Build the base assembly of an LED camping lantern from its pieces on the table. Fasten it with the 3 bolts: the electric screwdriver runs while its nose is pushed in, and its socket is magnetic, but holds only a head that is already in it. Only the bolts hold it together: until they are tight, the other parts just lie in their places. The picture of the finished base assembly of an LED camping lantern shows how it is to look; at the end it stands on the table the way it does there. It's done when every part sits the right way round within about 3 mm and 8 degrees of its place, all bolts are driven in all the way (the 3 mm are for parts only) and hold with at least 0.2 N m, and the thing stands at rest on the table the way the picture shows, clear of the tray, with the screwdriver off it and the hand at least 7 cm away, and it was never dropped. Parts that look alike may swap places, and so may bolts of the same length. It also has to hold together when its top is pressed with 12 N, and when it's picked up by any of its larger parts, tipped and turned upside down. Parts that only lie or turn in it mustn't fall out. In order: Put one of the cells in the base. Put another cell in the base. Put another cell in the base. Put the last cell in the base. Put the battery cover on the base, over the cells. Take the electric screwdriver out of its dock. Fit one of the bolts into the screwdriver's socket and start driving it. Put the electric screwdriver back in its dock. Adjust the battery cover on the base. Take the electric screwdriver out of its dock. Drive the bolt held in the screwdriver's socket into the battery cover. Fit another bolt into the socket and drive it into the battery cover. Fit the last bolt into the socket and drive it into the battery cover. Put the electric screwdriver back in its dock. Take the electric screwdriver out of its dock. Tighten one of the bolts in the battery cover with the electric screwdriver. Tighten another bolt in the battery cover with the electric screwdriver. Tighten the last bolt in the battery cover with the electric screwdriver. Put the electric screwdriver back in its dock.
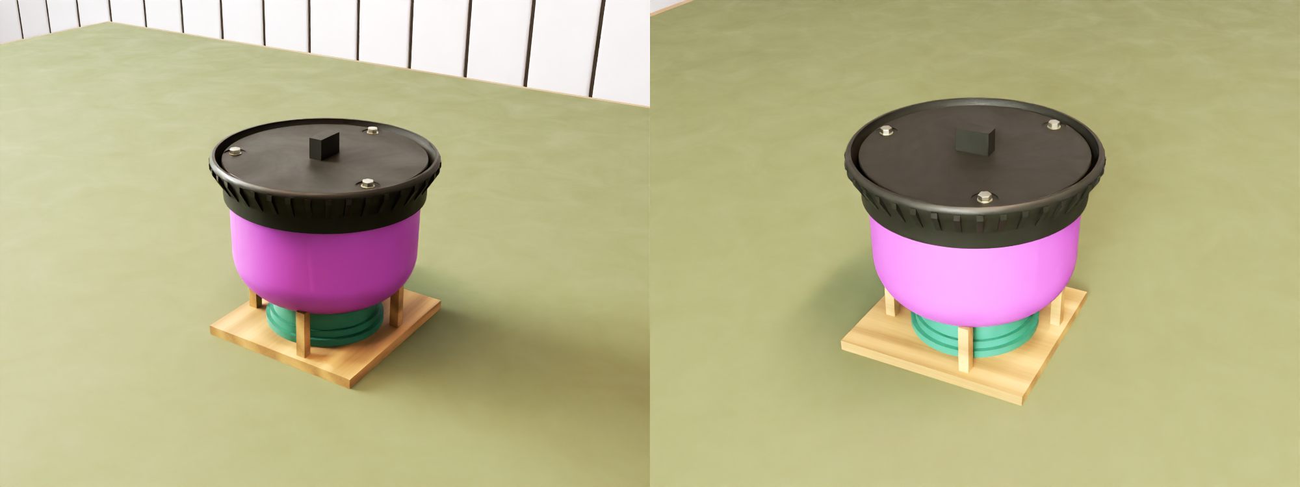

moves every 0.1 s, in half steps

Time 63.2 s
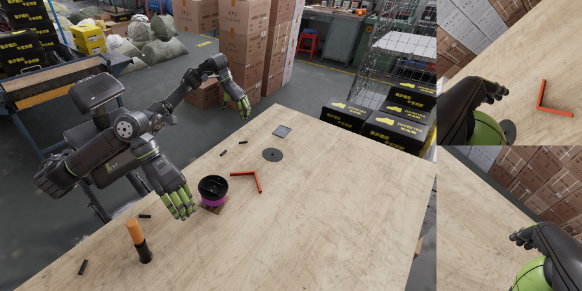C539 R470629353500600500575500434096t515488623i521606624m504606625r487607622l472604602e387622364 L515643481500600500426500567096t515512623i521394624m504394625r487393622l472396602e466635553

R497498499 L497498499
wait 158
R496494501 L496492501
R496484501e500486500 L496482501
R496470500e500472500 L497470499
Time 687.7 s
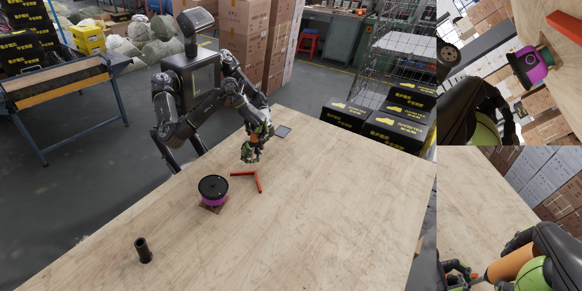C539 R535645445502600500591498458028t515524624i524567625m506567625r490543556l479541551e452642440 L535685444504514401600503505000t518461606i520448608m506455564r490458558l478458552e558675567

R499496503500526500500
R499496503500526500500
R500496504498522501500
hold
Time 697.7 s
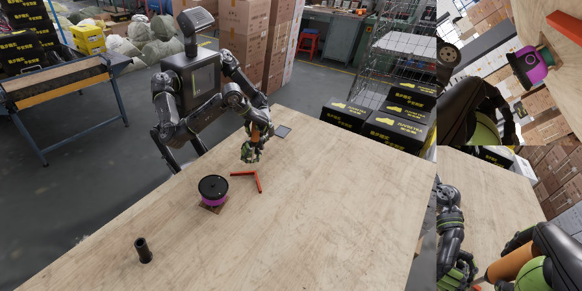C539 R536645446501600501598499521028t515524624i524567625m506567625r490543556l479541551e453643440 L535685444504514401600503505000t518461606i520448608m506455564r490458558l478458552e558675567

R498496501498484501500
R500496500500484500500
R503496501500484500500
R503496503500484500500
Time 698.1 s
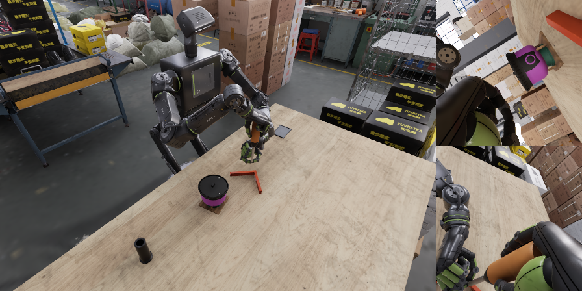C539 R536645445501600501595499532028t515524624i524567625m506567625r490543556l479541551e454642441 L535685444504514401600503505000t518461606i520448608m506455564r490458558l478458552e558675567

R504496505500484500500
R502494506500482500500
R501496508500482500500
R501496508500484500500
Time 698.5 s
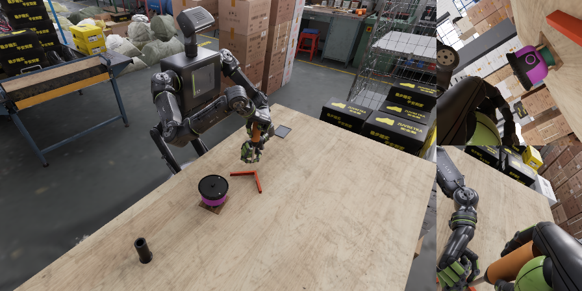C539 R537645446501600501590499544028t515524624i524567625m506567625r490543556l479541551e457641441 L535685444504514401600503505000t518461606i520448608m506455564r490458558l478458552e558675567

R496496508500484500500
R494496507500484500500
R493496503500484500500
R496496500500484500500
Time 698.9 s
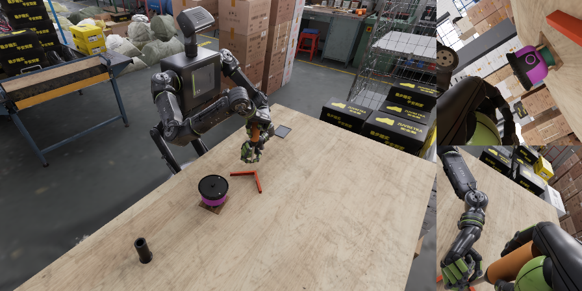C539 R536645446501600502584499555028t515524624i524567625m506567625r490543556l479541551e458641442 L535685444504514401600503505000t518461606i520448608m506455564r490458558l478458552e558675567

R497496497500486500500
R500494500498500501500
R503494503498518501500
R504496505500526500500
